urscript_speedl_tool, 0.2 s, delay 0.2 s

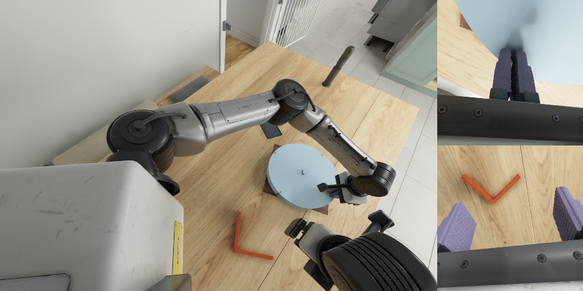R 199 410 -12, 13 98 12, 70 0 -71, 94. L 431 621 150, 0 100 0, 15 0 99, 5. Base. Camera 685, 0 87 50, 100 0 0

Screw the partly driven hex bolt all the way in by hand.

speedl(in_tool([0.000, 0.000, 0.000, 0.00, 0.00, 0.00]), a=5) # right
rq_move(0) # right
speedl(in_tool([0.000, 0.000, 0.000, 0.00, 0.00, 0.00]), a=5) # left
rq_move(213) # left
set_base([0.000, 0.000, 0.00])
